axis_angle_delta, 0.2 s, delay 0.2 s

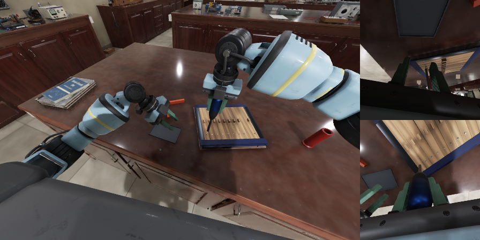R 549 -48 201, 0 0 -100, -16 -99 0, 35. L 523 113 101, 6 -62 -78, 95 -21 24, 40. Base. Head 12 50. Camera 200 15 520, 63 13 -76, 20 -98 0

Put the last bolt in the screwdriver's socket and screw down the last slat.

right position: 0.0 0.0 -0.4; rotation: 0.93 0.31 0.18 0.1; gripper: 2.5
left position: -5.3 7.8 1.5; rotation: 0.62 -0.39 -0.69 15.8
base: 0.0 0.0 0.0
